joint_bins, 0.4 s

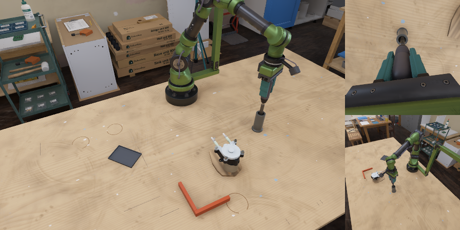R joints -53 20 -34 93 -12 84 152, 377 185 205, 0 0 -100, 35 -94 0, 32. Camera 960 -464 783, -70 30 -65, 42 90 -4

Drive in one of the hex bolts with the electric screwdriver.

131 124 127 111 115 153 117 0
